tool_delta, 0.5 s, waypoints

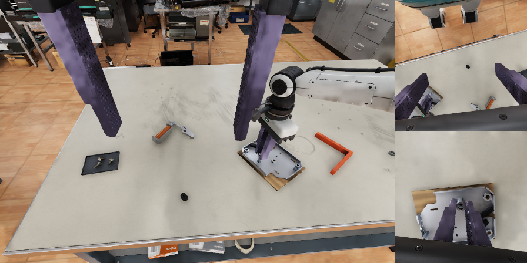R 208 490 395, 0 100 0, -33 0 94, 18. L -24 140 153, 0 100 0, -100 0 4, 128. Base. Camera 1307, 0 70 71, 100 0 0

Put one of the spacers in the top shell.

R496500506500500500482
